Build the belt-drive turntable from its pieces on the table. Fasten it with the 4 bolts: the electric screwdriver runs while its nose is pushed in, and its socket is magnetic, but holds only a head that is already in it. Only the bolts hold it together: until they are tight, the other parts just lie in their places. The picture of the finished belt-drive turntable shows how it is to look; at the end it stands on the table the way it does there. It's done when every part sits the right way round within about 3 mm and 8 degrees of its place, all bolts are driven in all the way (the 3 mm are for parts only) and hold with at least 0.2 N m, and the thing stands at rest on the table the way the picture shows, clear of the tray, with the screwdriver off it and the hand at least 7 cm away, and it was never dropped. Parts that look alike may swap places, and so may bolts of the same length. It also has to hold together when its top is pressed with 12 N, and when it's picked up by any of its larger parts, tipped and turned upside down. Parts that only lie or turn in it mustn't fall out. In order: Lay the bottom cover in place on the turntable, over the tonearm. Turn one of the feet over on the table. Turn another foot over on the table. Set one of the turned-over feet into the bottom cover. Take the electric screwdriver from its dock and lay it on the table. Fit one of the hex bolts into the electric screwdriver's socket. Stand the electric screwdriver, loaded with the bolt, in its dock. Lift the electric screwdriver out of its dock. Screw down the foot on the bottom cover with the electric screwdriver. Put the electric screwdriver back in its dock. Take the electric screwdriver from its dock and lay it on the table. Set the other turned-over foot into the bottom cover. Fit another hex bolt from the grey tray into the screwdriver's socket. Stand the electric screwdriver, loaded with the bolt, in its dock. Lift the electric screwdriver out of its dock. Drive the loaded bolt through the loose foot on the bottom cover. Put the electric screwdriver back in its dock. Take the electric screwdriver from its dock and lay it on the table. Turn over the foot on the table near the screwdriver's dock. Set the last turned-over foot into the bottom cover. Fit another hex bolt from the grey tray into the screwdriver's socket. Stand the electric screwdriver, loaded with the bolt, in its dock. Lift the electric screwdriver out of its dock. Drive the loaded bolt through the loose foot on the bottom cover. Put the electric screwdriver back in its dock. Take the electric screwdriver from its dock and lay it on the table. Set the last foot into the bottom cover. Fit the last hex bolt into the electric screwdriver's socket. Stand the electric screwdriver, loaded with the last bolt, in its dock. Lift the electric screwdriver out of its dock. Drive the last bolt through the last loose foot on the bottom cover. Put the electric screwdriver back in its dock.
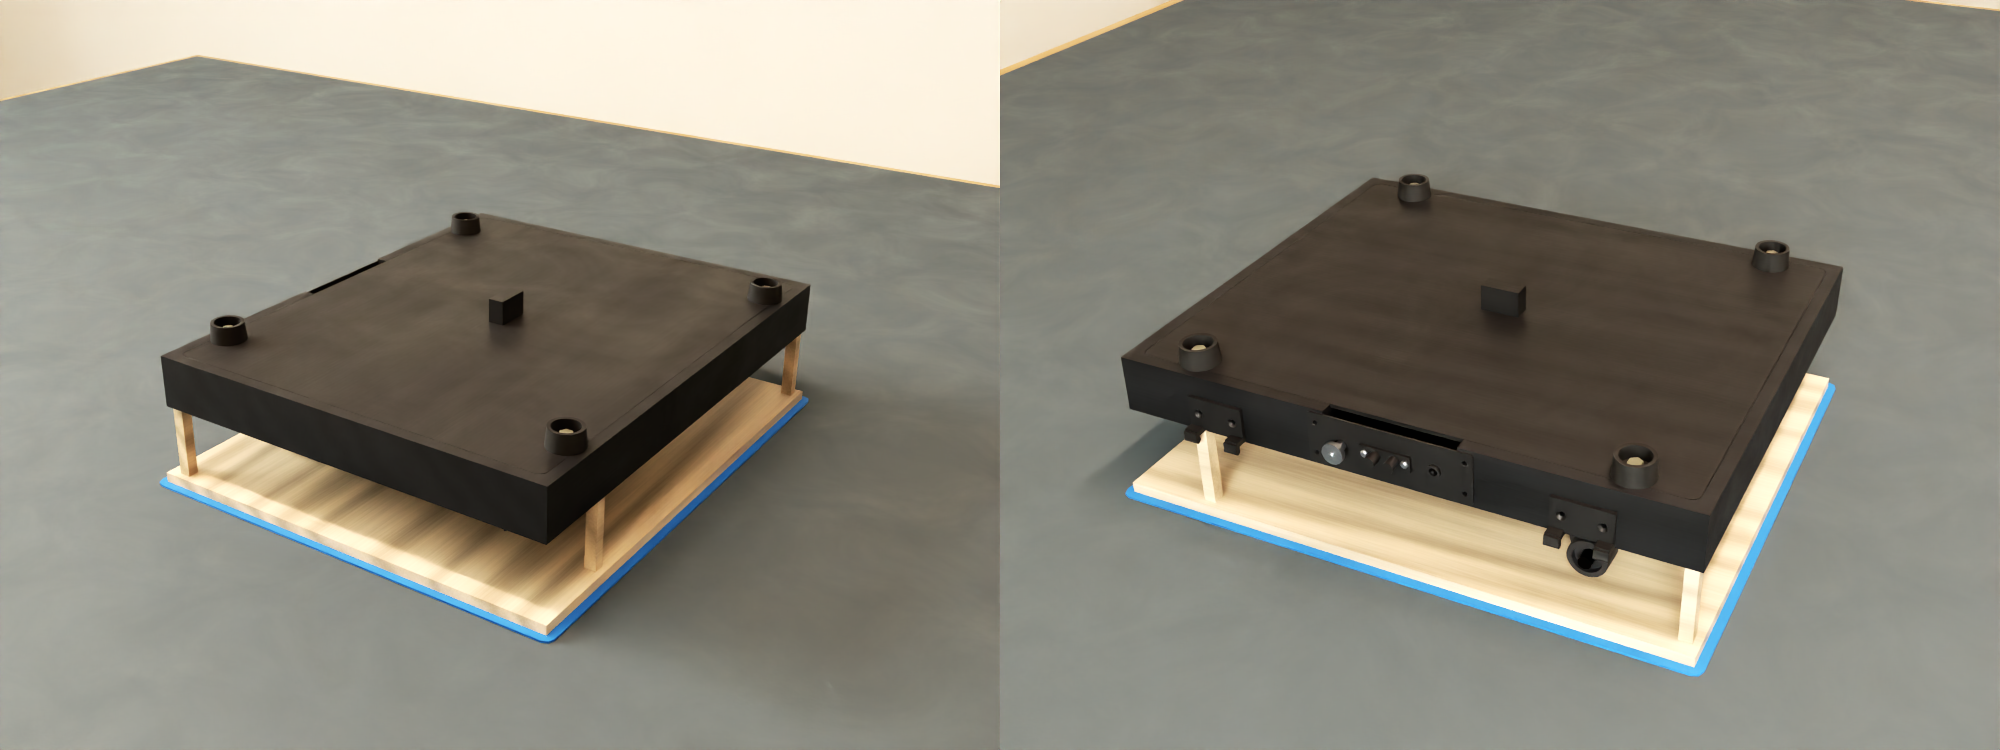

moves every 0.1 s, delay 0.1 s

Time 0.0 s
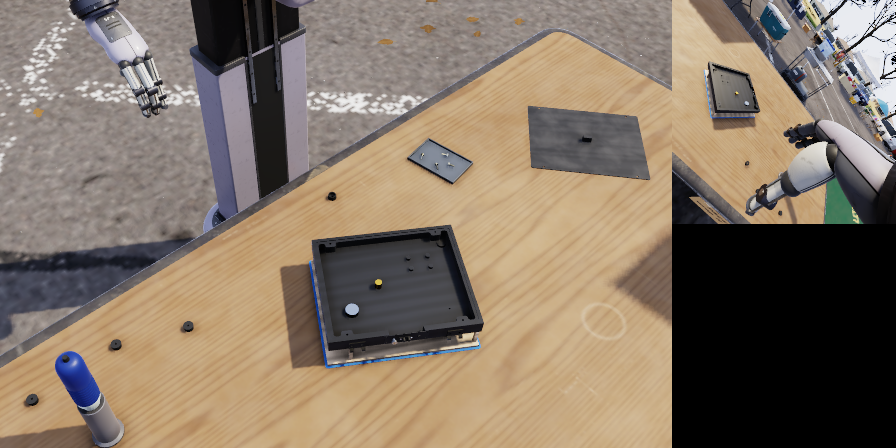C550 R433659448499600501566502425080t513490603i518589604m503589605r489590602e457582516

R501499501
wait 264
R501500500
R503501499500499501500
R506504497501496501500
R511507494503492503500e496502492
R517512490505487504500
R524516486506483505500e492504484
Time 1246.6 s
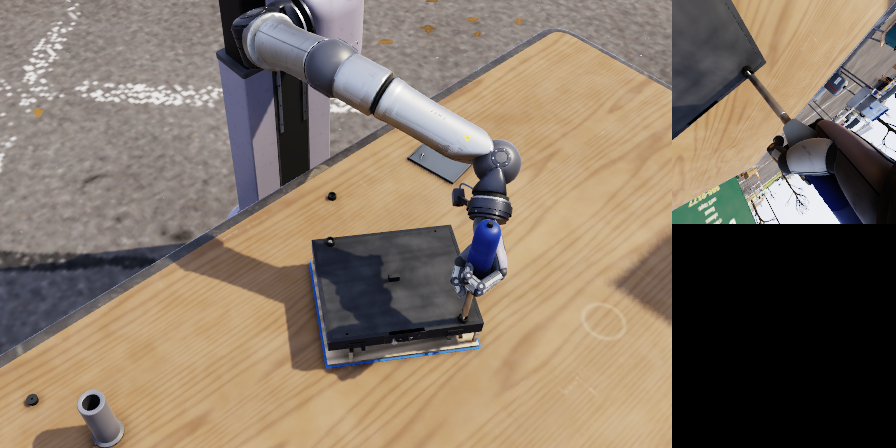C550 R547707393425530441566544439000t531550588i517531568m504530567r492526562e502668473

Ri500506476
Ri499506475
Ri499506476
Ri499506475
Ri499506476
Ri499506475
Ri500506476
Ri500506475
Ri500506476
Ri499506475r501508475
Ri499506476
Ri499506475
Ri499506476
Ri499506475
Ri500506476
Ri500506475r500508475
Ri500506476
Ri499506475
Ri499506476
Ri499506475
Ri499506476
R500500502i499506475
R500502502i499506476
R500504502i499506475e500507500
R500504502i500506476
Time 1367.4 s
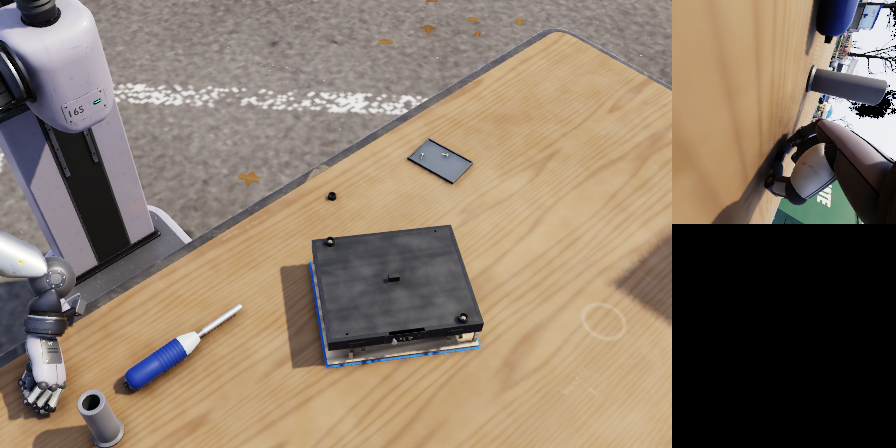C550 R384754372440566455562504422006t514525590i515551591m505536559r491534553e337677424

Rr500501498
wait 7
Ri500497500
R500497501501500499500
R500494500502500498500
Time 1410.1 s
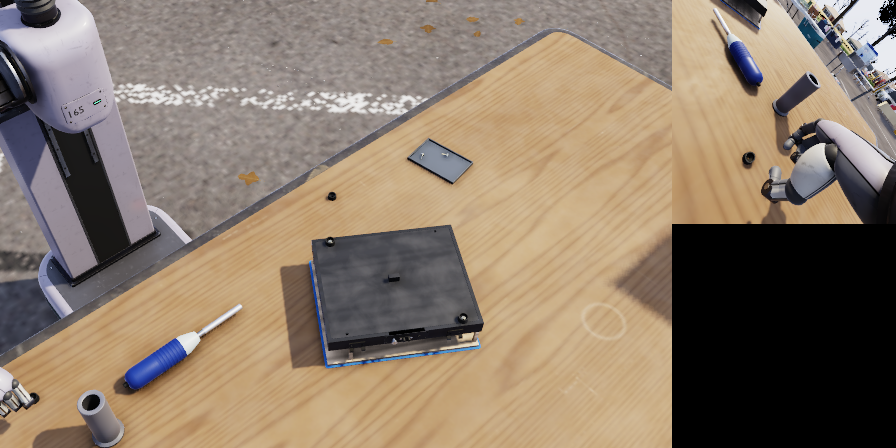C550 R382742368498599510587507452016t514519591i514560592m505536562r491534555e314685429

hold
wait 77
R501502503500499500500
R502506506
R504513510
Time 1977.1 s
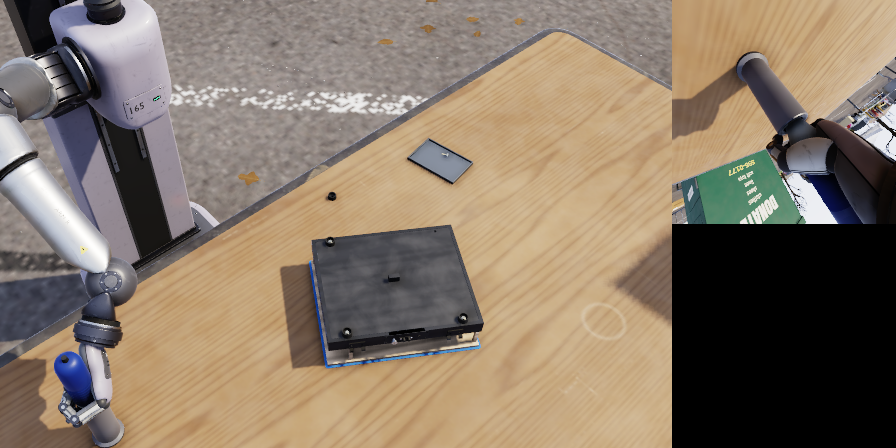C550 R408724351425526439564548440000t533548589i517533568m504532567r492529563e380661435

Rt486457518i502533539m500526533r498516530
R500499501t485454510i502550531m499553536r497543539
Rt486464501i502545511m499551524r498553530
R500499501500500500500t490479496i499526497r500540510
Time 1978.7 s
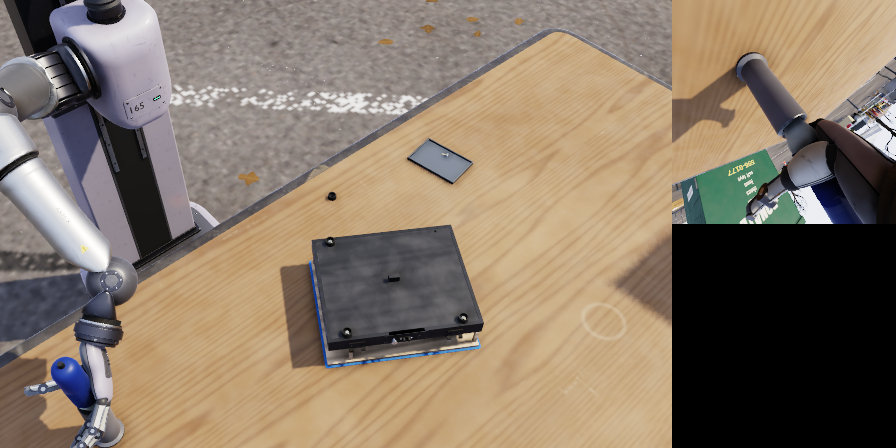C550 R408724352425526439564548440080t512488602i518586605m504590605r490590603e380661435

hold
Rt501502501
Rt501503501
Rt500503501
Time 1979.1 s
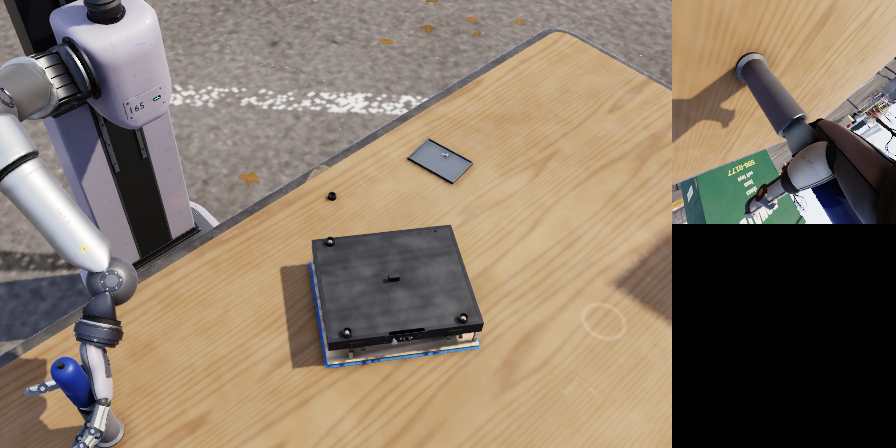C550 R408724352425526439564548440080t513489603i518586605m504590605r490590603e380661435

Rt500503501
Rt499502500
Rt499500500
Rt499499499
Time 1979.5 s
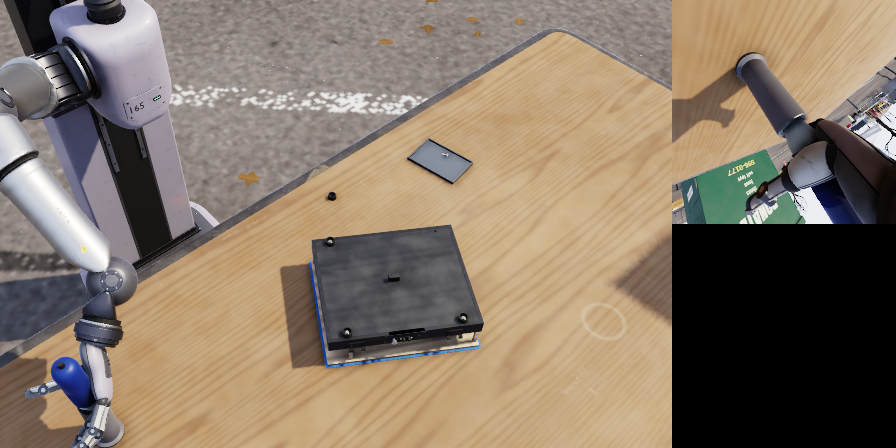C550 R408724352425526439565548440080t513489603i518586605m504590605r490590603e380661435

Rt499498499
Rt499497499
Rt499498499
Rt499497499
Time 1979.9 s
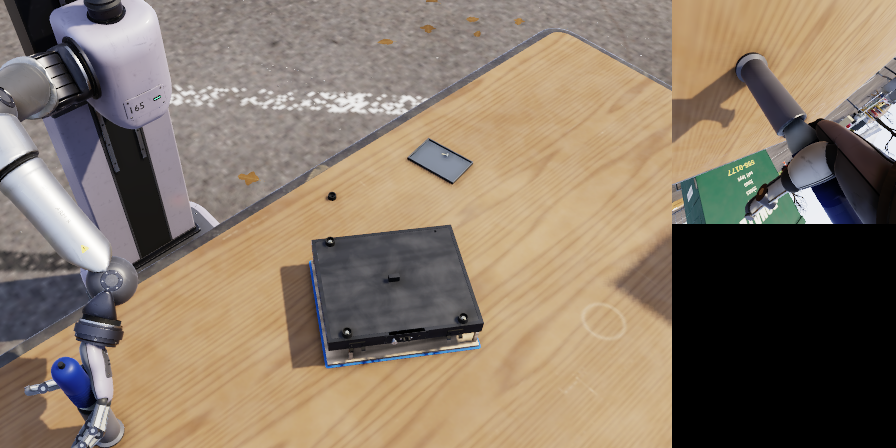C550 R408724352425526439565548440080t512486602i518586605m504590605r490590603e380661435

Rt499497498
Rt500496498
hold
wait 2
Rt500501500
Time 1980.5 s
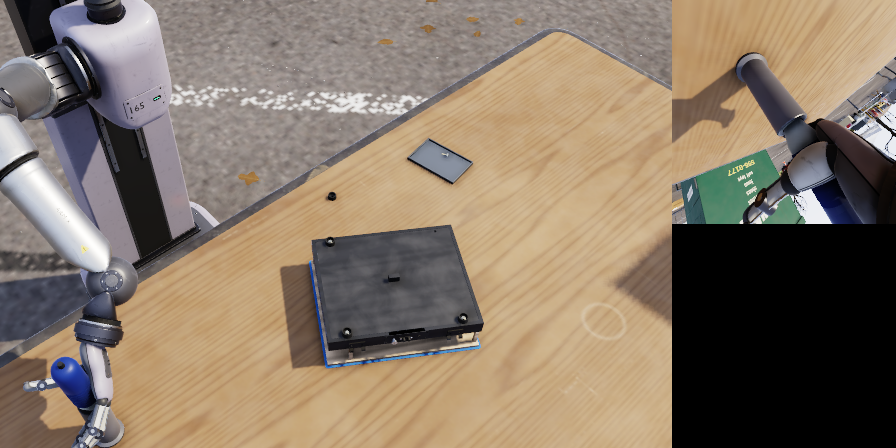C550 R408724352425526439565548440080t512481599i518587605m504590605r490590603e380661435

hold
hold
Rt499502501
hold
Rt499503501
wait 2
Rt499500500
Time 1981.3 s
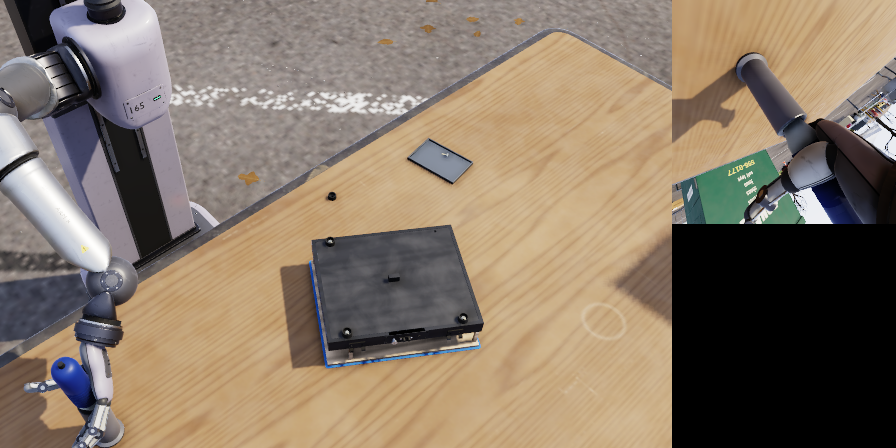C550 R408724352425526439565548440080t512483600i518587605m504590605r490590603e380661435

Rt500501500
Rt500500501
Rt500501500
Rt500501500
Rt500502500
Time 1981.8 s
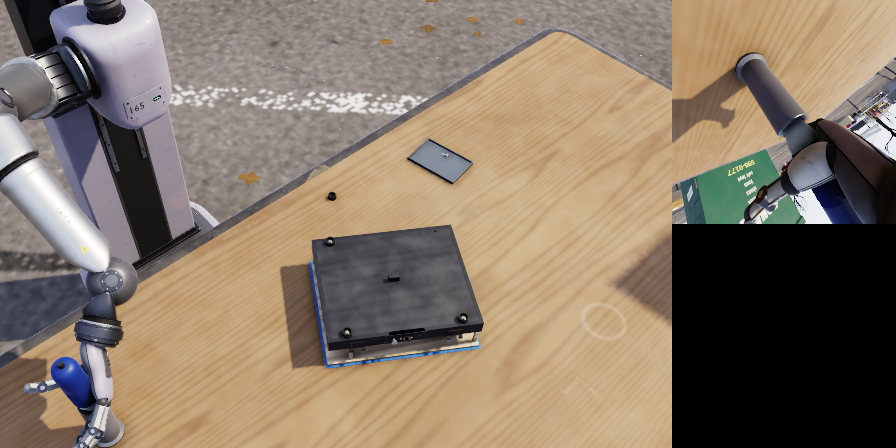C550 R408724352425526439565548440080t512483599i518587605m504590605r490590603e380661435

Rt500501500
hold
hold
Rt500501501
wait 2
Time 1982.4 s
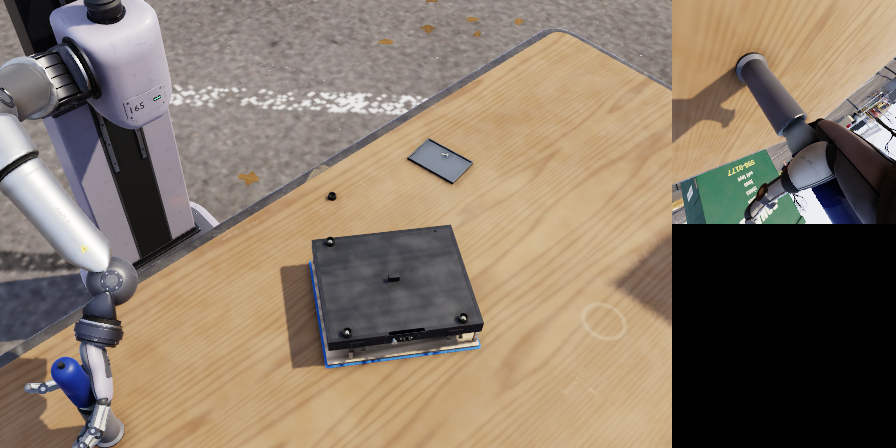C550 R408724352425526439565548440080t512484600i518588605m504590605r490590603e380661435

hold
Rt500501500
hold
hold
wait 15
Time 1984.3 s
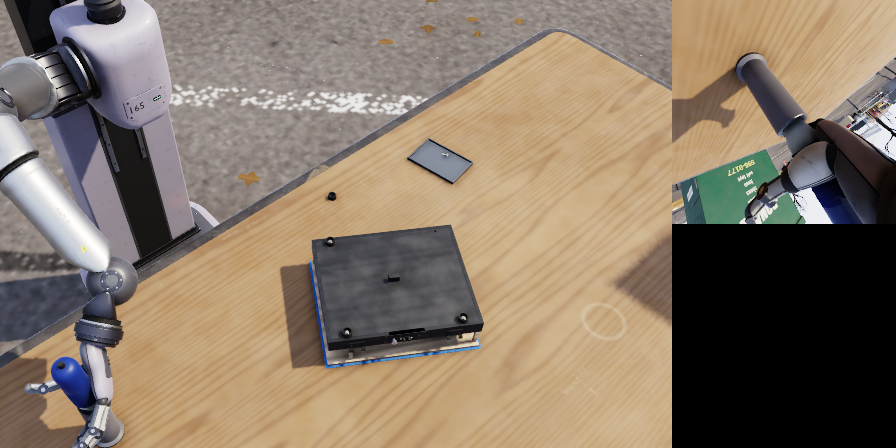C550 R408724352425526439565548440080t512485600i518588605m504590605r490590603e380661435

R499499500500501500500t500504502i499497500m500497500r500498500
R501498501498501500500t501506504i499489501m500489500r500489500
R502497502496502498500i500490500m500488500r500489500
R505496505493502497500t500512504i500501500m500500501r500497499
R508494508490503495500t500524504i500497502m500501501
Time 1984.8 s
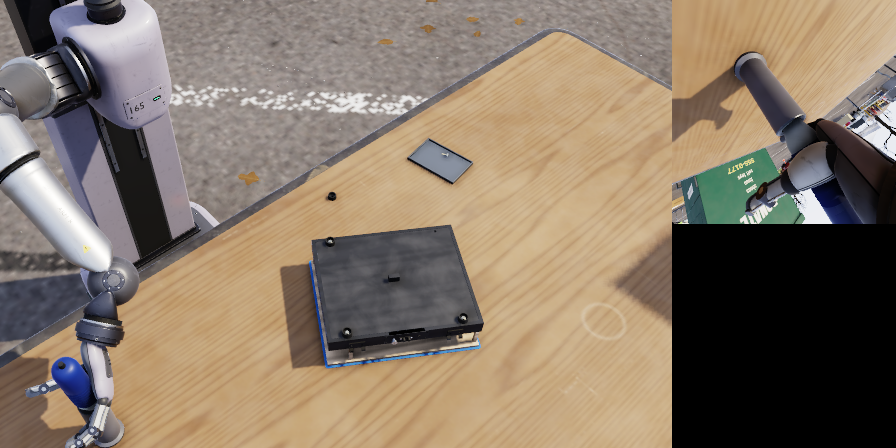C550 R409724352424525439564545438075t513492604i518579606m504580605r490580602e380661436

R511492511486504493500t501538501i499487502m500497500
R514490513483505492500t502542496i499479501m500489499r499500500
R515490514481505491500t502531493i500483499m500490499r500497500
R515490514481505491500t499485499i501502498m500490500r500485500
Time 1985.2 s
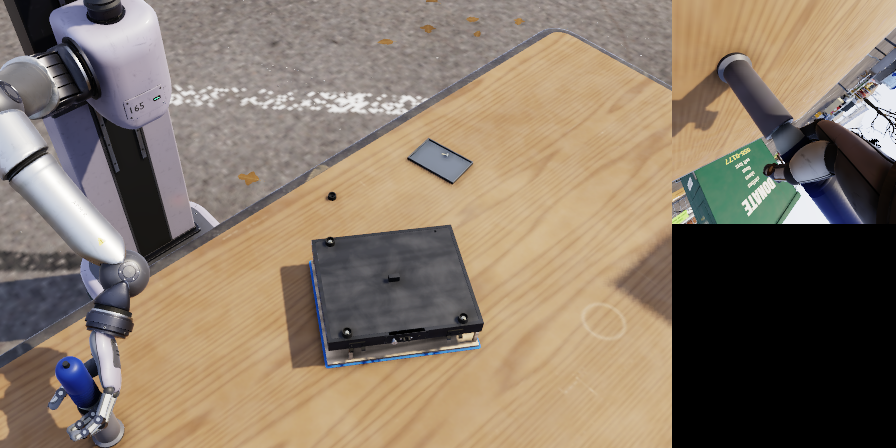C550 R412721355423521439564530429021t515534604i517561608m504573605r489581602e383660437

R516490513482504492500t498465499i501515497m500502500r500494500
R516491513484504493500t497459498i501518498m500506500r499500500
R511493511486504494500t499480498i500510499r500505500e510503500
R508494509488503494500t500497500i500503500
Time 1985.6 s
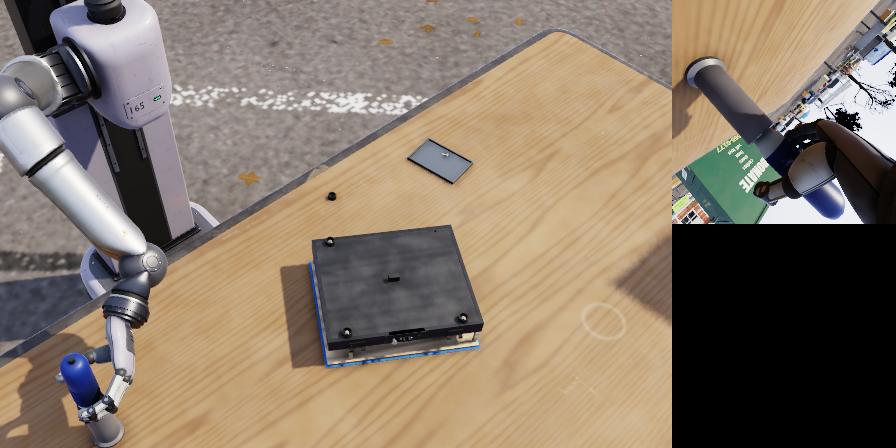C550 R416719359422517439563511423067t512496603i518577605m504576605r489576602e388660438

R506495507491503495500t500505501i500499500
R506495507493502497500
R504496505495501498500
Rt500501500
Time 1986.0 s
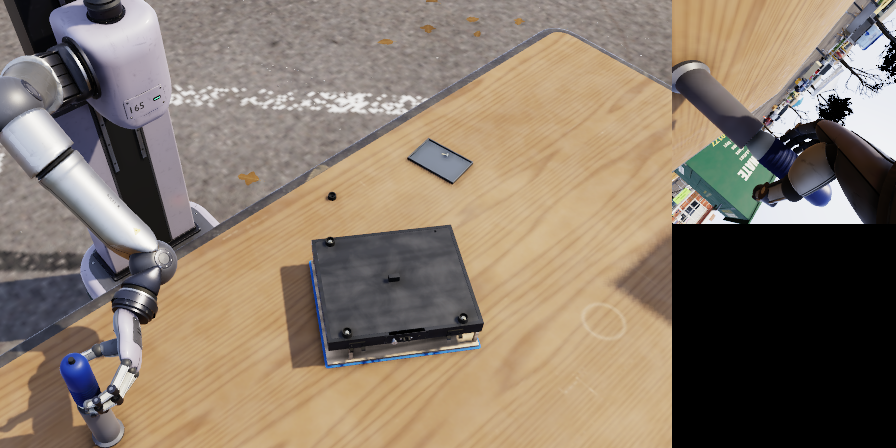C550 R418718361422515440561502421063t512501604i518576605m504577605r490577602e389660438

hold
hold
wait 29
Rt500510500i500491500m500492500r500491500
Rt500513500i500488500m500488500r500488500
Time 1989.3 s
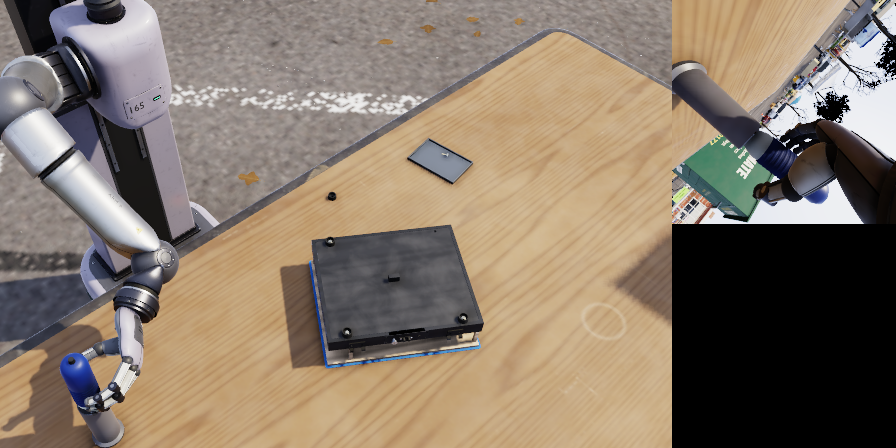C550 R418717361422515439561500421062t512502604i518576605m504576605r490577602e389660438

Rt500508500i500493500m500492500r500492500
Rt500505500i500498500m500499500r500495500
Rt501511499i500495500m500498500r500497500
Rt501517497i500491499m500496499
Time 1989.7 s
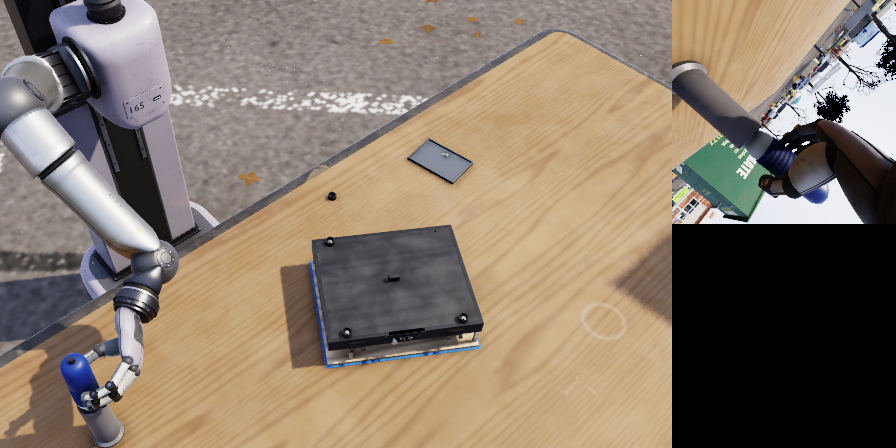C550 R418717361422515439561500421041t512513604i518567605m504568605r490566602e389660438

Rt501516497i500490499m500494499
Rt500496501i499500500m500498500
Rt500500501i500498499m500500501r500499500
Rt501508499i500494499m500499500
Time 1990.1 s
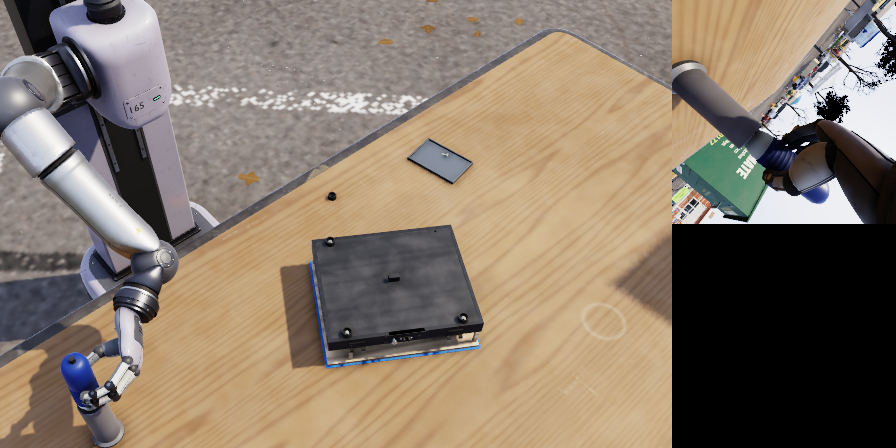C550 R418717361422515439561500421034t513518604i517564605m504564605r490565602e389660438

Rt501517496i500491499m500496499r500498500
hold
Rt501516496i499489498m500495499r500497499
hold
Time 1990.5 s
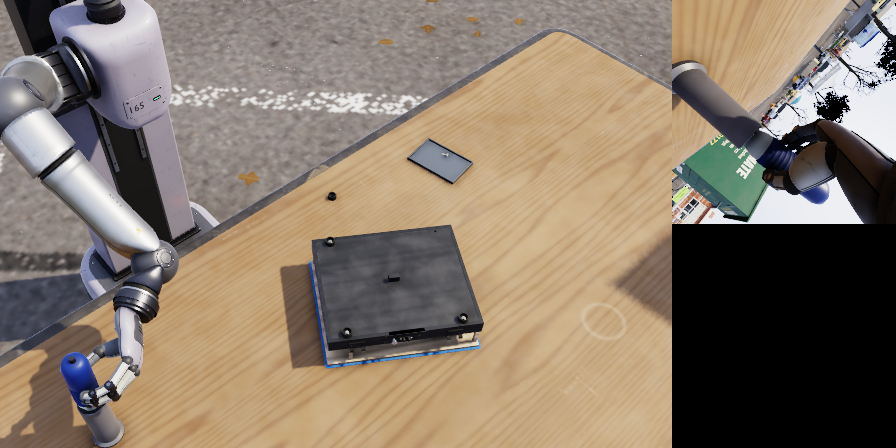C550 R418717361422515439561501421031t513520604i518563605m504564605r490565602e389660438

Rm500495499
Rt501516496r500498500
Ri500490498
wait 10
R500495501
R500488501t501517495
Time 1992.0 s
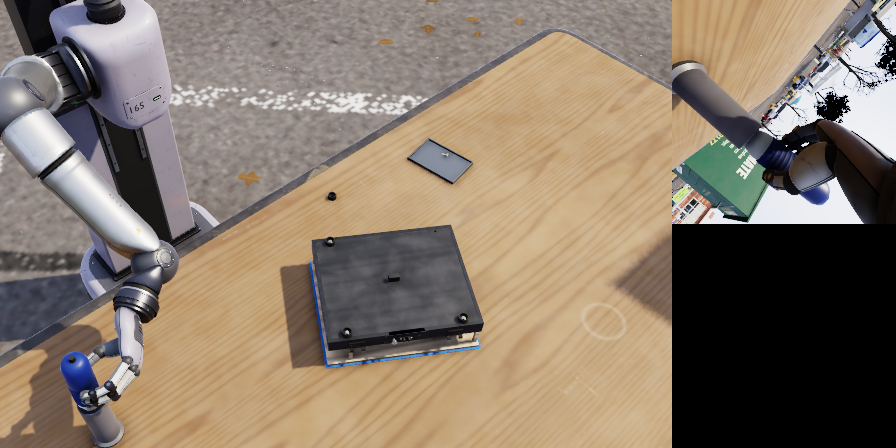C550 R418717361422515439561501421030t513520604i518562605m503563605r489564602e389660438

R500477502
R500464502
R500451503i500489498r500498500
R499440503t499516496e483476515
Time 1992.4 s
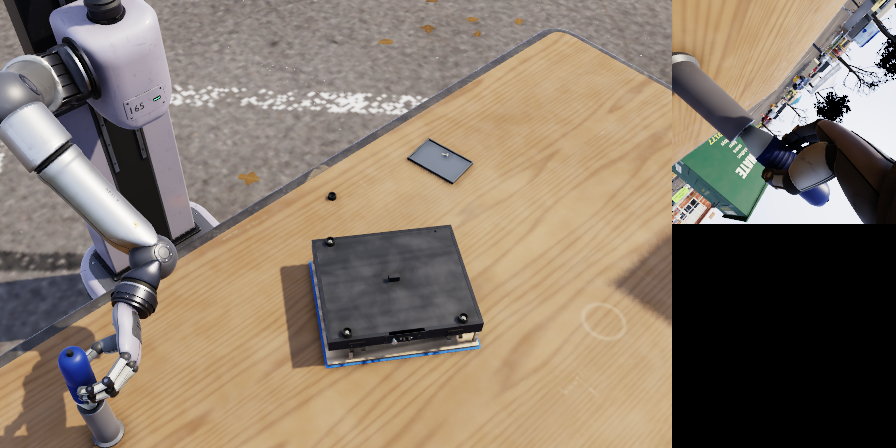C550 R418711361422515439561501421030t514520604i518563605m504563605r489564602e387656440

R498432502r500498500
R498428502
R500439504503500496500
R505458509507500491500
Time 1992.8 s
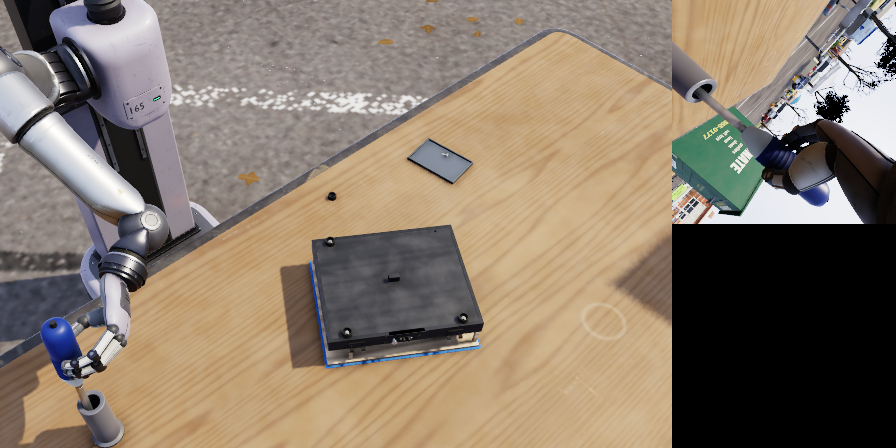C550 R417692361422515440561501421030t514520604i518563605m504563605r489564602e382648446

R509479514511499486500t498516495e482492505
R511493517514499482500
R511501519515499481500
R511504519516500480500r500497500
